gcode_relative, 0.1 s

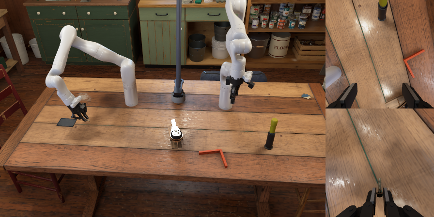R 335 -580 834, -9 38 -92, 88 -41 -26, 13. L 369 341 1051, 0 0 -100, 96 -29 0, 81. Camera 1814 136 2060, -79 -11 -60, -11 99 -4

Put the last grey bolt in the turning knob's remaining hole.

T1 G91 G1 X5.3 Y20.7 Z2.3 A1.1 B2.8 C-4.1 S7.0
